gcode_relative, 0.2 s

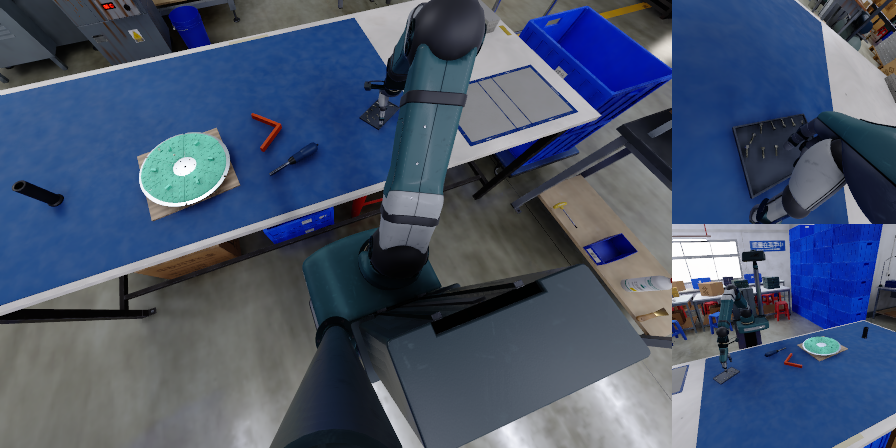R 596 -234 40, -21 10 -97, 88 -42 -23, 54, tips 15 0 125, 15 94 125, 6 44 75. Base. Camera -7 155 686, 34 -12 -93, -33 -95 0

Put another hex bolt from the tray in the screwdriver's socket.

G91 G1 X-0.2 Y1.8 Z-7.3 A0.0 B0.0 C0.0 S53.9
